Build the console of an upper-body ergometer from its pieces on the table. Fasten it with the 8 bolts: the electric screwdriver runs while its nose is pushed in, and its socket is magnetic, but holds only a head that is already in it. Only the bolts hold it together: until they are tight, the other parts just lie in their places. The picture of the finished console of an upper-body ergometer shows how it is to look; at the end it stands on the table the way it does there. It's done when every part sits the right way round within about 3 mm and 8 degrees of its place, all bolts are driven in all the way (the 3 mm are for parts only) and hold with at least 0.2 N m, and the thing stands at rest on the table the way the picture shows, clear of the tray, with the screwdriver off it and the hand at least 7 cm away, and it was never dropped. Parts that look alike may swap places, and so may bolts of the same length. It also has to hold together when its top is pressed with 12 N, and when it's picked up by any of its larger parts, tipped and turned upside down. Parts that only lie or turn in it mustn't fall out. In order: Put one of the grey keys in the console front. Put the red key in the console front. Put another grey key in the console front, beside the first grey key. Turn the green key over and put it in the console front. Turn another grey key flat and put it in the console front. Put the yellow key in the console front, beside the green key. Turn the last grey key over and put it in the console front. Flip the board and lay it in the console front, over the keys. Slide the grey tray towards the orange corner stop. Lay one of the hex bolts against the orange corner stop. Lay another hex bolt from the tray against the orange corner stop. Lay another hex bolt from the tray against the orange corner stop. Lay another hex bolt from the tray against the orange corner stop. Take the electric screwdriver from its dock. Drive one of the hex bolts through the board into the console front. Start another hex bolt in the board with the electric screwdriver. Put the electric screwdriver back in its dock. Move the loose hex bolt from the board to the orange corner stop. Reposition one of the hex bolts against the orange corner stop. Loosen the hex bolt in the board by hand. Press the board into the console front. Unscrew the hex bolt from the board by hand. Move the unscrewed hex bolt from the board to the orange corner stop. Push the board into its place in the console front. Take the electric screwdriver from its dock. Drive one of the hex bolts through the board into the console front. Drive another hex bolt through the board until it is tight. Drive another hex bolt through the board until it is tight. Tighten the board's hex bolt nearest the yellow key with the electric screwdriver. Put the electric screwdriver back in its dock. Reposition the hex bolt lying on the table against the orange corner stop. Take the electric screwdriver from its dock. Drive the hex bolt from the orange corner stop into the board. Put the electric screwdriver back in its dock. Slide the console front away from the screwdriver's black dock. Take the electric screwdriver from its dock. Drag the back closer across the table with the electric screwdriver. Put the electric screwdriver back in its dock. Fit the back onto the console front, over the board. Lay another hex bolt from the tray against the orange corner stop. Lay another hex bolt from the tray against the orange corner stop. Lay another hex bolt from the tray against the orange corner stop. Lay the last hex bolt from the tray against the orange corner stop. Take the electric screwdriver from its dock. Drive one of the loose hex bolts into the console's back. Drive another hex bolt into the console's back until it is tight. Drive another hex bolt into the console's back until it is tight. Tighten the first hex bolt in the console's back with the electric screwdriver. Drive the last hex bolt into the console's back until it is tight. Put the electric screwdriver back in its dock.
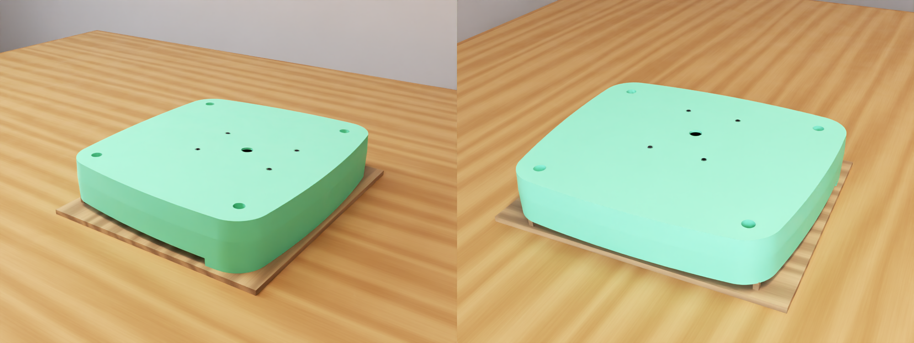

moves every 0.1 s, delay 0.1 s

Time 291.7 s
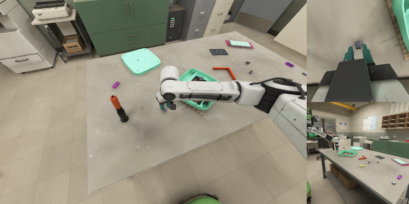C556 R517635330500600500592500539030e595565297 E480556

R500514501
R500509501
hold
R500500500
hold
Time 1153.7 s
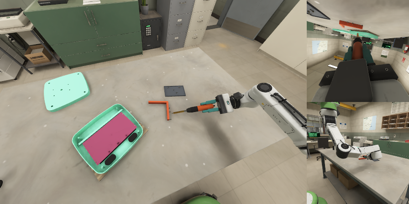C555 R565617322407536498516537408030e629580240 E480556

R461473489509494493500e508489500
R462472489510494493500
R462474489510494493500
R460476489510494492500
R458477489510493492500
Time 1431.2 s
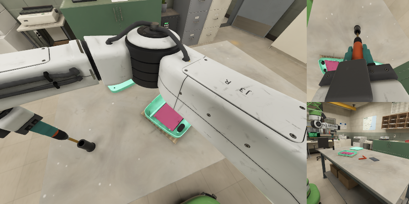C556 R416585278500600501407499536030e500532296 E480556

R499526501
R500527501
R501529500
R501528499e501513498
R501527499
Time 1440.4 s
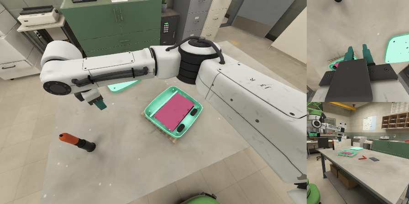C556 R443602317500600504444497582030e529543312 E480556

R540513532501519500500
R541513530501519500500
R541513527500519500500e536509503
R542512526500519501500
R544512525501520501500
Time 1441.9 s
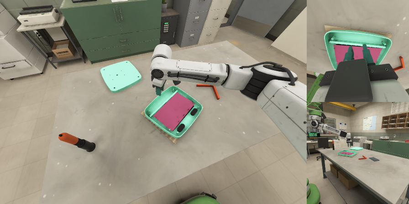C556 R513622348502600504545496589030e586559303 E480556

R550511499499521501500
R550511497500521501500
R550513494500521501500
R550513491499521501500e532511472
R550513489499522501500
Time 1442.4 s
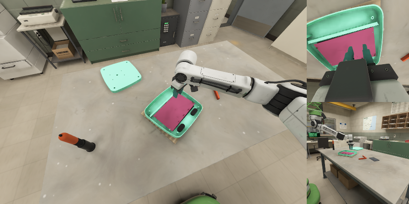C556 R539628348502600503576497565030e604566291 E480556

R549513487499522501500
R546513487499521501500
R536511489499517501500e518507475
R526507493499512500500
R514503496500506500500
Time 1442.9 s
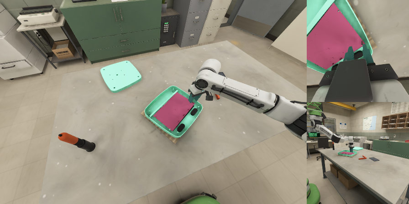C556 R563635342500600501594500533030e617571275 E480556

R505501498500502500500
hold
hold
hold
hold
R500500500
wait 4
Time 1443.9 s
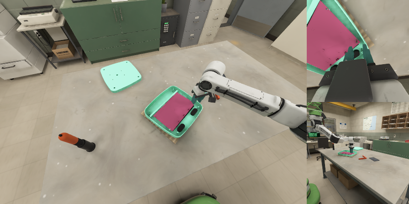C556 R567636341500600500596500528030e619572273 E480556

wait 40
R500501500500500500481
R499507500500501500500
R499512499
R498514499
R499512500
R499507500
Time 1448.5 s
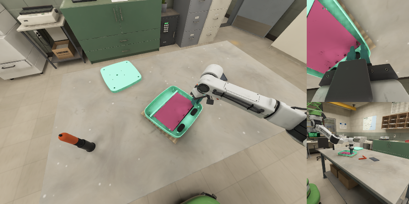C556 R566641341500600500596500527011e617574272 E480556

hold
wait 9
R500501500
R500503500
R500504500
R500503500
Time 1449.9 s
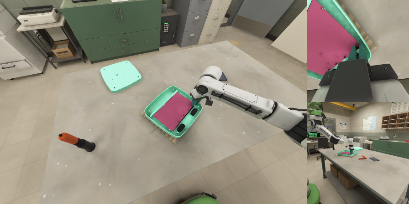C556 R566643341500600500596500527011e617575272 E480556

R500503500
R500503500
R500503500
R500503499
R500500500
hold
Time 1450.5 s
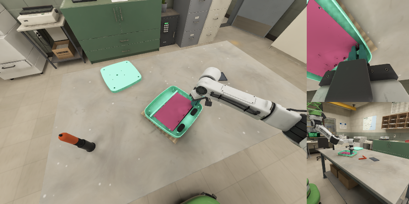C556 R566644341500600500596500527011e617576272 E480556

hold
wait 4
R500500499500501500489
hold
hold
hold
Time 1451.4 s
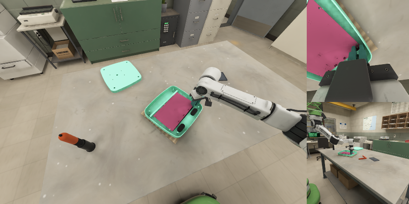C556 R566644341500600500596500527010e617576272 E480556

R500500500
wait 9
R500497500
R502489501500498500500
R507480503500495500500
R521480508499487500500
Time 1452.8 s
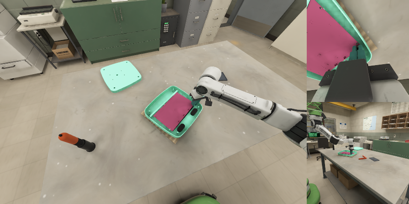C556 R567641341500600500596500528006e618574272 E480556

R533484513499479500500
R540489516500474500500
R541493517500472500500e513476501
R543496517500472500500
R544498517500472500500
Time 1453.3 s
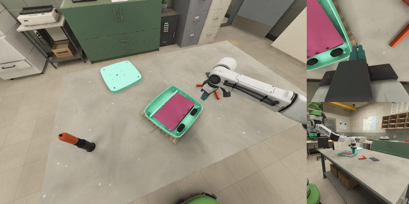C556 R582635347500600500580500560006e623565273 E480556

R544499517501471500500
R544499517501471500500
R543503517500472500500e500487507
R542508517500473500500
R540514516501474499500
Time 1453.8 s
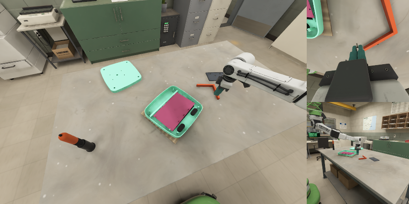C556 R607636357499600500536501593006e625556276 E480556

R536516514501477499500
R526515511500482500500
R517510507500488500500
R508505503501494499500
hold
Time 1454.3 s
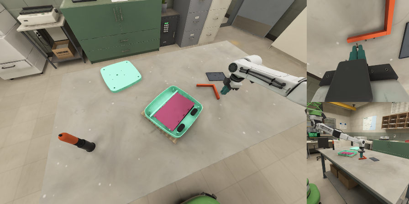C556 R621642362499600500505500600006e621558280 E480556

R500500500
hold
hold
hold
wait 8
R500503500
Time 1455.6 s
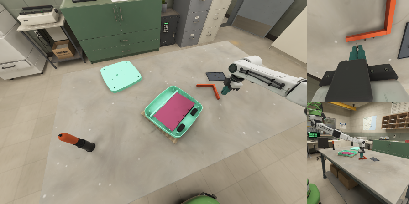C556 R622642363500600501504499600006e620558280 E480556

R500511500499499501500
R499517501
R500518501e492506505
R500513500
R501506499
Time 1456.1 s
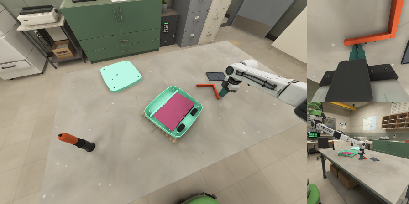C556 R622649363499600500503500600006e617561282 E480556

hold
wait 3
R500501500
R500503500
R500504500
R500504500
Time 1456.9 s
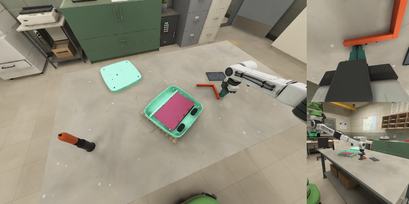C556 R622650363499600500503500600006e616561283 E480556

R500500500
hold
hold
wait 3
R500500500500500500514
R500500500500500500504
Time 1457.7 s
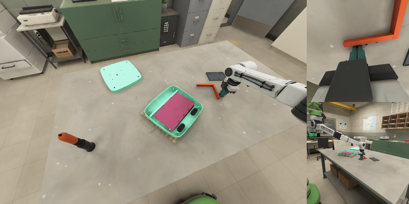C556 R622650363499600500503500600006e616561283 E480556

hold
hold
hold
hold
hold
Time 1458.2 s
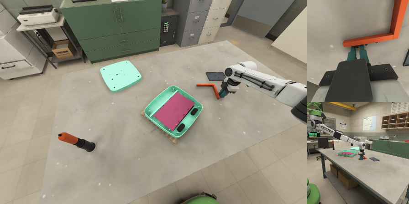C556 R622650363499600500503500600010e616561283 E480556

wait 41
R500498500
R501493500
R500487500500500500520
R498480499
R492475496
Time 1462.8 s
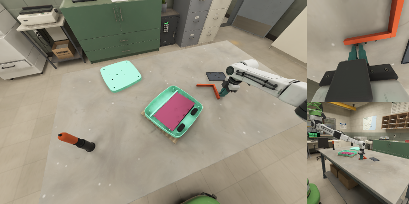C556 R622646363499600500503500600013e619559282 E480556

R478476491
R463481486500500501500e515492487
R456485485
R456485485500500501500
R456486484500500502500e506497495
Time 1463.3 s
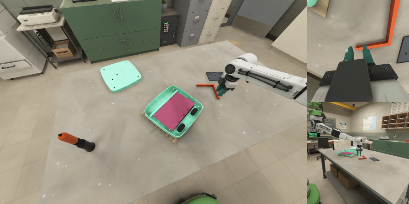C556 R607636357499600500503500600030e625555276 E480556

R460487485
R470489489
R480492493
R490495497
hold
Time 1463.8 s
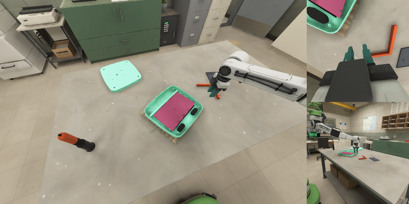C556 R590631352498600501503500600030e627554275 E480556

hold
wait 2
B501497500
B504487500
B509474500
B513461500
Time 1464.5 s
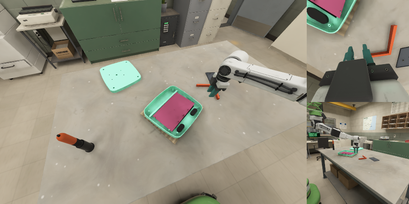C556 R591629354497600500502500600030e630553279 E480556

B516453500
B518449500
B517449500
B515455500
B512465500
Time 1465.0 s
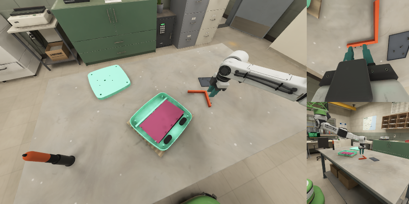C556 R596630355497600500503500600030e633554279 E480556

B508478500
hold
R499499499
hold
hold
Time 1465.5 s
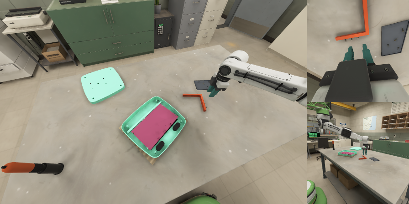C556 R588631355497600500502500600030e625555278 E480556

hold
hold
hold
hold
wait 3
R500502500
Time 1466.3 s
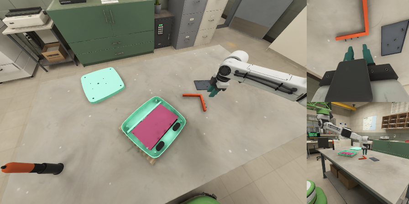C556 R588631355497600500502500600030e625555278 E480556

R500508499
R499515499
R499520498
R499522498
R499518499
